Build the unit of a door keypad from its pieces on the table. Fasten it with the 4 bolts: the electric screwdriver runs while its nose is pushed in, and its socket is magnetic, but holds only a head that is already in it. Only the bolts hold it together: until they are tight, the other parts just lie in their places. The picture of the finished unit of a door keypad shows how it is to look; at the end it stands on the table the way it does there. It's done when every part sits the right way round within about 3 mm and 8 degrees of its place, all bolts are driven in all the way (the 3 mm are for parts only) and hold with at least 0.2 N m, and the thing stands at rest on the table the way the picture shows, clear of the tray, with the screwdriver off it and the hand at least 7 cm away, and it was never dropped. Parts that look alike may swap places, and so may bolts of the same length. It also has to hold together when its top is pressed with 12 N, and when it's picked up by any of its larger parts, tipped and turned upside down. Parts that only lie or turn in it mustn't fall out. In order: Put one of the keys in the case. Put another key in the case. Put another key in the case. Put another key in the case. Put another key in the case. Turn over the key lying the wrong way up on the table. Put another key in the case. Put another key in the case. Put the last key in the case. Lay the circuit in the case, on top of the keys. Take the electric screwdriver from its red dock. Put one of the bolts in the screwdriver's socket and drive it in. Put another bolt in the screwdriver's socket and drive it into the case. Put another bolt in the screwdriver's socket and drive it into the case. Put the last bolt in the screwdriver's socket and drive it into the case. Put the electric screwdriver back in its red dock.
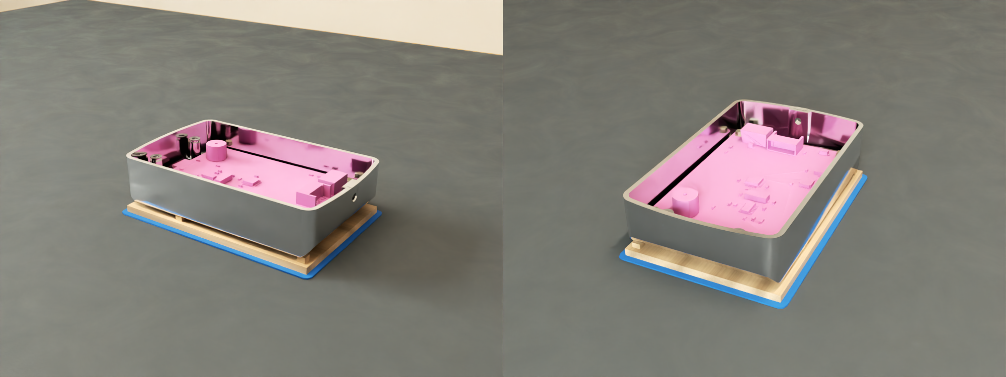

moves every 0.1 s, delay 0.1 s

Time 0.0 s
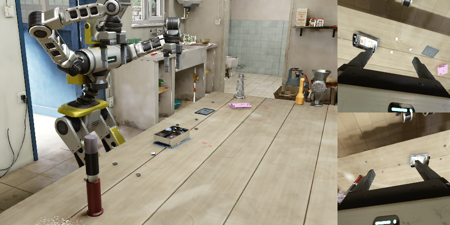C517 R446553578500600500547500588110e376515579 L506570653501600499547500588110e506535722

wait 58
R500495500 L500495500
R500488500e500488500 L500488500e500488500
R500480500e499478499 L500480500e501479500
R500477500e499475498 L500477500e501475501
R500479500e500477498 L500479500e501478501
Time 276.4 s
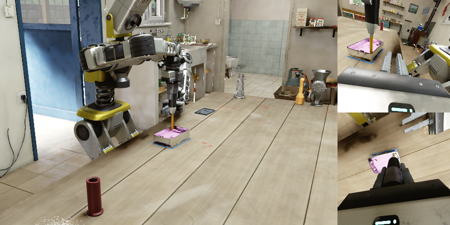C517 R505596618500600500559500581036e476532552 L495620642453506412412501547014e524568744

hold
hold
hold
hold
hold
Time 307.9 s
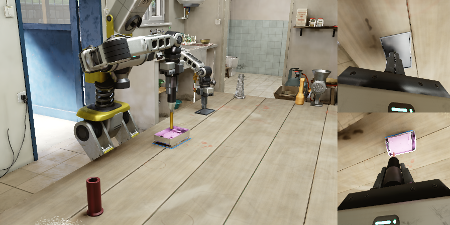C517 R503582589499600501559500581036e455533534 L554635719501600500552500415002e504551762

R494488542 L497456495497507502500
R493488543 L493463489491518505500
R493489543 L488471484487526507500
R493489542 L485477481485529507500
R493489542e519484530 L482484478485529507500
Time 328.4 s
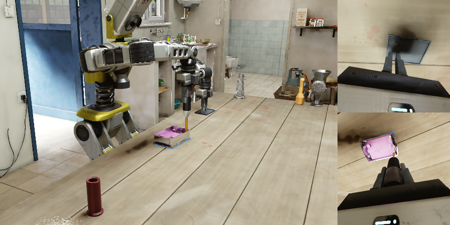C517 R521597606499600501559500581036e476537550 L553637708501600500562499578009e510553758

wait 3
R500499500 L496502503
R500490500 L490506507
R500481500 L490508508
R499472501 L494509505
R500472501 L497508501
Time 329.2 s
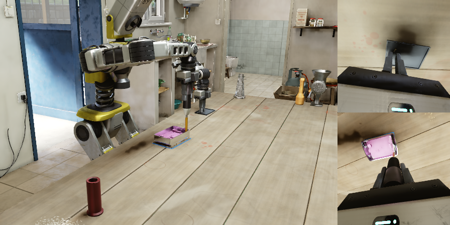C517 R521593606499600501559500581036e475535550 L550639710501600500562499578009e508553760

R500478500 L499504500
R500487500
R500494500
R500498500
hold
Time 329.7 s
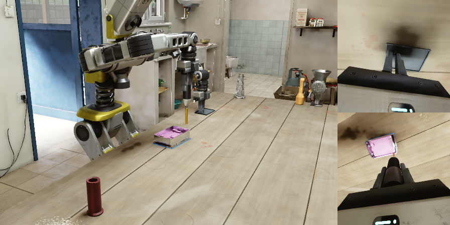C517 R521583606499600501559500581036e475531551 L549641710501600500562499578009e508553760

hold
L500502500500500500497
hold
hold
L500502501500500500497
hold
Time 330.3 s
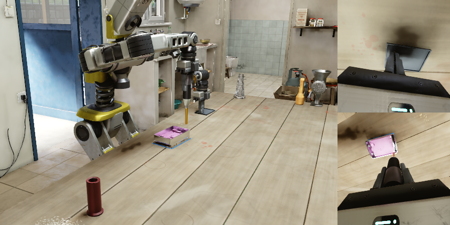C517 R520584606499600501559499581036e475531551 L549641710500600500562500578003e508553760

hold
L501502501500500500508
hold
hold
hold
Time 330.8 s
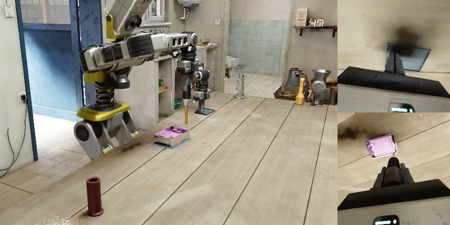C517 R520584606499600501559499581036e475531551 L549641710500600500562500578002e508553760

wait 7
R499498503 L500499501
R493494511 L500487501
R486490520 L500472500
R480488526 L499459499
R478487530 L498454497500498502500
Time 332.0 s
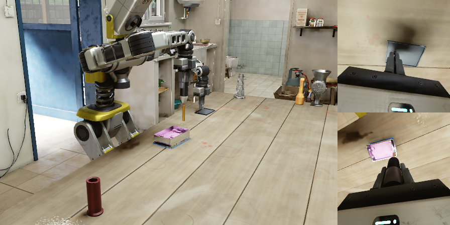C517 R517581612500600501559499581036e475530552 L549633711501600500562500578002e505552761

R477486531 L491457492498491510500
R478487531e505485517 L484464485496484519500
R478487531 L478473478495481524500
R478486531 L474481473494481525500
R478486531 L471489470494480525500
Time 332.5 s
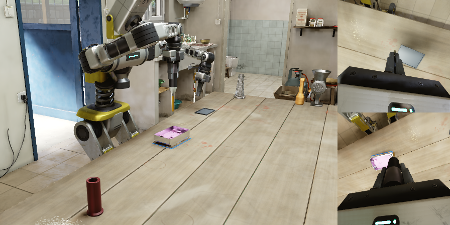C517 R504574630500600501559500581036e478523561 L541613703474596491539519590002e506551761

R479487529 L470494468495480525500
R482489524 L470496466495480524500
R487492518 L471496465494480524500
R493496509 L471496465494480524500
L471496465494479524500
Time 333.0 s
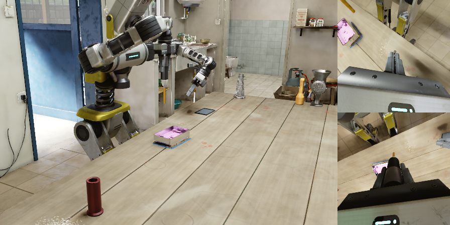C517 R495569643500600501559499581036e481517571 L525610685442574466490535593002e512552758

L472496465494479524500
L473497466494480524500
L475501467494480524500
L477506468494480524500
L479512470494480524500
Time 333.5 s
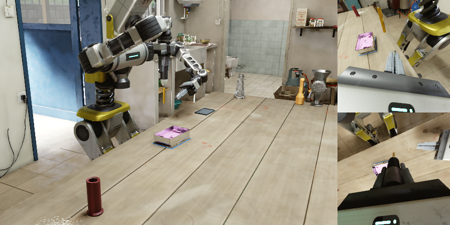C517 R495569643499600501559499581036e481517571 L510609666434539436442528576002e513554757

L482518473495479523500e512511491
L486521476495480523500
L488520477495482520500
L485517475498488513500
L484510473500495505500
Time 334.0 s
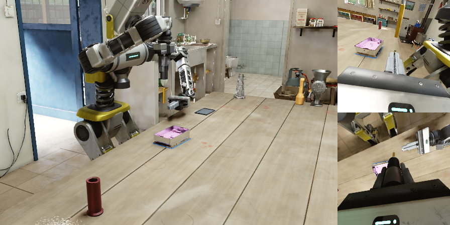C517 R495569643499600501559499581036e481517571 L501618652451507413413502549002e519562751

L486504475
L489502480
L494501489
hold
hold
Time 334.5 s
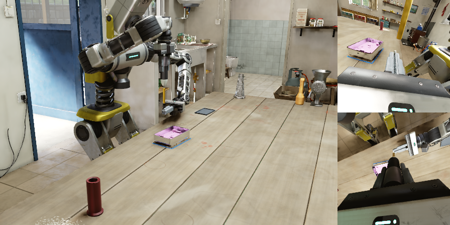C517 R495569643499600501559499581036e481517571 L495620642453506412412501547002e524569745

hold
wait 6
R500506500
R500515499
R499517499
R499513499
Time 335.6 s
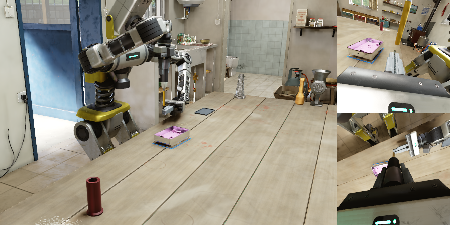C517 R495573642499600501559499581036e481518571 L495620642453506412412501547002e524569745

R500508500 L500499500
R500505500
R500504500
R499504500500501500500e499498500
R499504499500516500500
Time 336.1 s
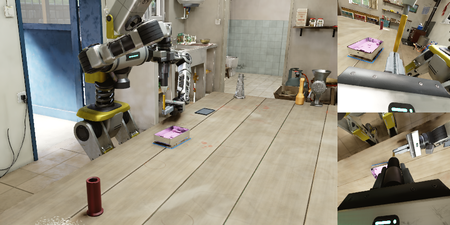C517 R495577642500600501559499581036e482521571 L495620642453507412412501547003e524569745

R499503499500534501500 L500498500499500500508
R500501499500545501500
R499501499499547501500
R499501499499516500500
R499501499499476500500e503506499
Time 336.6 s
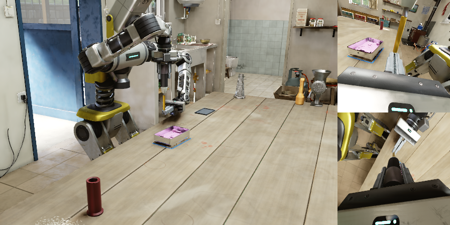C517 R495578642500600502596499529036e480515571 L495620642453507412412501547002e524569745

R500501499499454500500
R500501500499449500500
R500501500499448500500e508516500
R500501500499448501500 L499499500499500501508
R500501500500450501500
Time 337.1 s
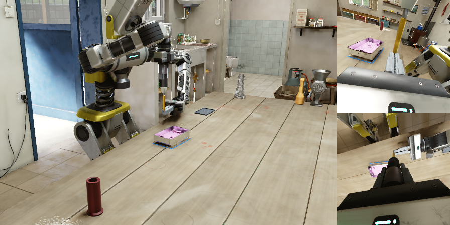C517 R495578642500600501541499591036e483521570 L495620642453506412412501547002e524569745

R500500501500454500500e506512502 L500499500
R500500502500484500500 L500499500500500500500
R501501502500523500500 L500499500
R501501501500544500500
R500500500500550500500e493485500
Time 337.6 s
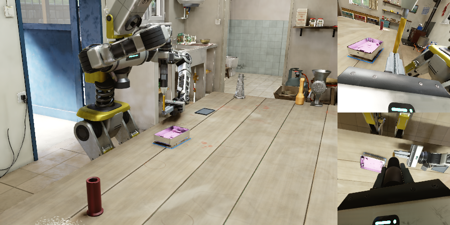C517 R495578642499600500520500598036e484525571 L495620642453506412412501547002e524569745

R500500500501551499500
R500500500501551499500
R500500500500550500500
R499500499500547500500e491483501
R499500499501516499500
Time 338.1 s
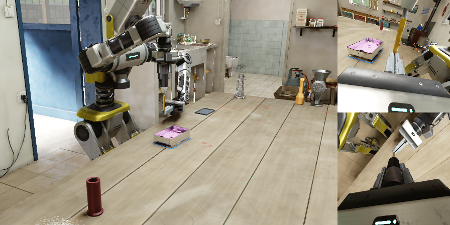C517 R495578642500600501591500541036e481517571 L495620642453506412412501547002e523569745

R499500500500478499500
R501501500500472500500
R501501500500487500500
R500500500500497500500
hold
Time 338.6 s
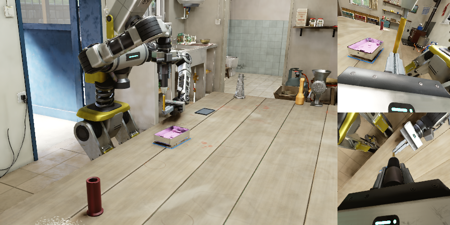C517 R495578642500600501583499555036e481517571 L495620642453506412412501547002e523569745

hold
L500500500500500500515
L500500500500500500512
hold
hold
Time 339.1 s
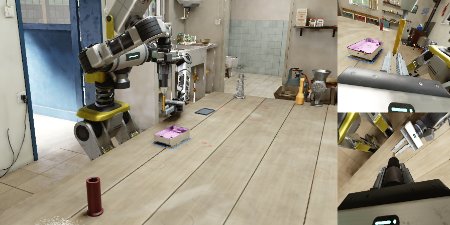C517 R495578642500600501583500556036e481518571 L495620642453506412412501547014e523569745

R500494497500499500500
R499484492500496500500
R497480480501493500500
R494488463501492500500
R493498451500491500500e477508456
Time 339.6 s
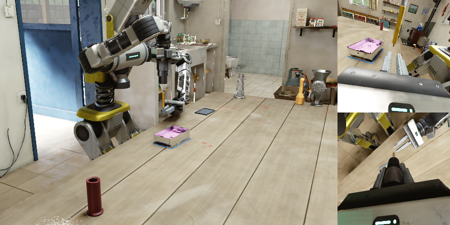C517 R494573636500600502579499562036e478517567 L495620642453506412412501547014e523569745

R494503449499491500500
R494508451499491500500
R494513455500492501500
R494517459500492501500
R495520462500492500500e474518472
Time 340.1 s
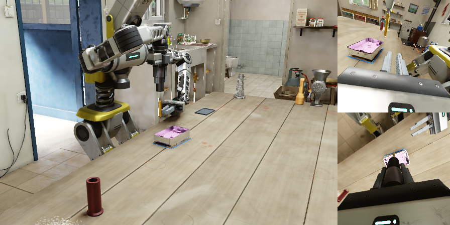C517 R490578609500600502568499574036e465525543 L495620642453506412412501547014e523569745

R496521467499493500500
R496517473499494500500
R497511481500496500500
R499504491
hold
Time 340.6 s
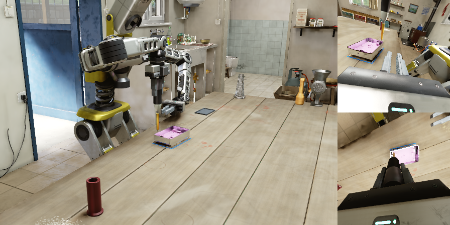C517 R488587595500600501559499581036e452534532 L495620642453506412412501547014e524569745

R500499501
hold
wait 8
R500502500
R500508500
R500510499
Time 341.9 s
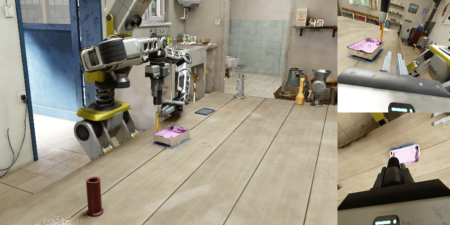C517 R488587595500600501559499580036e452535532 L495620642453506412412501547014e524569745

R500509499
R500506500
R500504501
R500503501
R500502500
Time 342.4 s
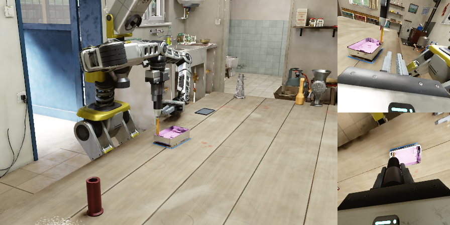C517 R488592595500600501559499580036e453537531 L495620642453506412412501547014e524569745

R500501500
R500501500
R500501500
R500501500
hold
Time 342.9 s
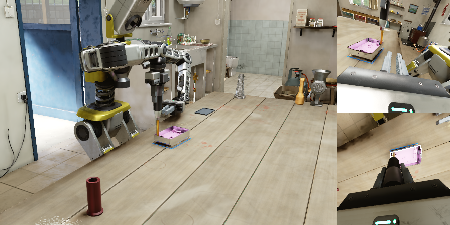C517 R488594595500600501559499580036e453538531 L495620642453506412412501547014e524569745

R500500500
R500500500
hold
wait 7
R500500501
R500501500
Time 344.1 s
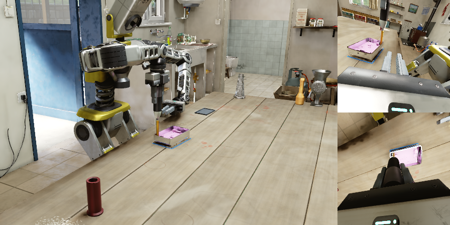C517 R488595595500600501559499580036e453538531 L495620642453506412412501547014e524569745

R500503500
R500504500
R500505500
R500506500 L500500500
R500506500
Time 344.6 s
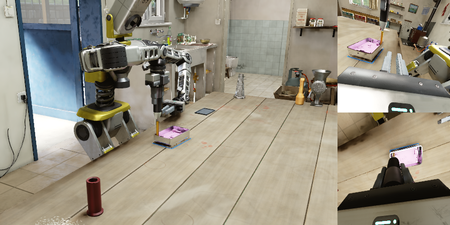C517 R488596595500600501559499580036e453539531 L495620642453506412412501547014e524569745

R500505500
hold
hold
R500505500
hold
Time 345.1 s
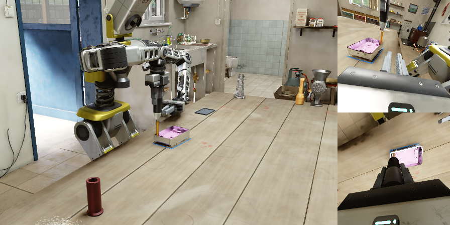C517 R488596595500600501559500580036e453539531 L495620642453506412412501547014e524569745

hold
hold
hold
hold
hold
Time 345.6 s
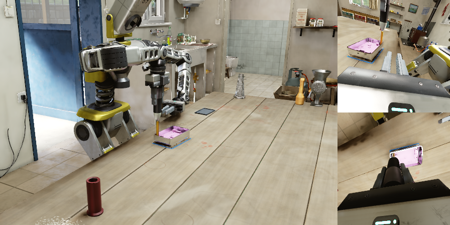C517 R488596595500600501559500580036e453539531 L495620642453506412412501547014e524569745

hold
hold
hold
hold
hold
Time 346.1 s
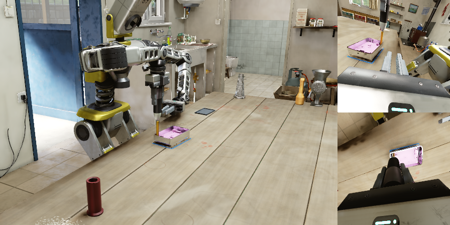C517 R488596595500600501559500580036e453540531 L495620642453506412412501547014e524569745

hold
hold
hold
L500500500500500500505
R500505500 L504500507
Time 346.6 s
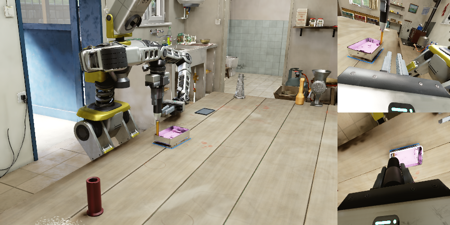C517 R488596595500600501559500580036e453540531 L495620642453506412412501547014e524569745

R500506500 L510500517
R500507500 L517497521502501497500
L522493520506504493500
L523491514509507489500
L523494508512508486505
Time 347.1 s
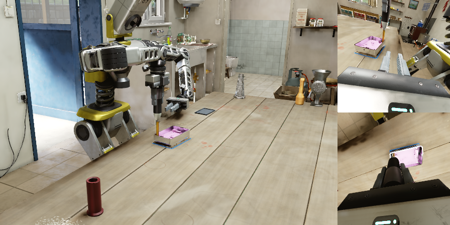C517 R488597595500600501559500580036e453540531 L502619650451512413413503549019e520563750

L524497505514509484500
L526498503515509482503
L530499503516510481500
L533500503517510480503
L536500504517510480500
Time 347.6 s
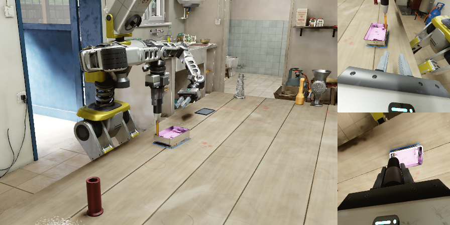C517 R488597595500600501559500580036e453540531 L516616653448549430426514565028e521555751

L537498505518511480500e518486483
L538497505518511479500
L539497504517511479505
L538497505517510480500e518483476
L538496505517510480503
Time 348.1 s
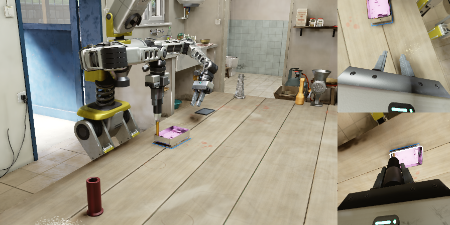C517 R488597595500600501559500581036e453539531 L536615656464585461447516583036e530549741

L538495505517511480500
L536495505517510481500
L531495504514508483500
L524496502511507487500e506488482
Re500502501 L516498501507504492500
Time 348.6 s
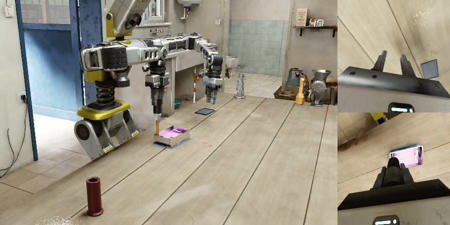C517 R488597595500600501559500580036e453539531 L556612658494600493467504594039e537540728

L507499500503502497504
L501500500
L499502500500500500497
hold
L500500500
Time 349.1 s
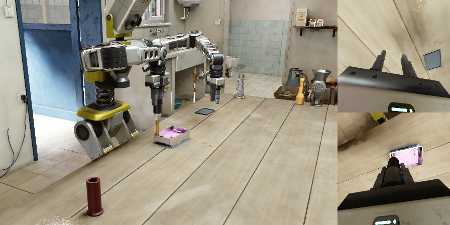C517 R488597595500600501559500580036e453539531 L560611658501600500471501596039e538537725

hold
hold
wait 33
R500501500
R500489500
R500474499
